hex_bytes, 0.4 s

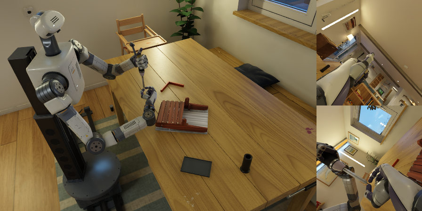R -149 830 1198, -61 -20 76, 78 -6 62, 0, tips 18 37 106, 19 57 107, 7 45 63, -10 43 56, -22 42 51. L -175 621 1147, -40 -23 -89, -89 34 31, 0, tips 69 -93 80, 22 -48 85, 5 -40 79, -11 -41 78, -29 -44 74. Base. Camera 1037, -4 63 78, 100 7 0

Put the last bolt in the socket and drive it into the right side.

800800800800800800EDF7FF7E38067FA8187FF7F37F98668027DF8678047DF85C800800800800800800FFF800800800800800800800800800800800800800800800800800800
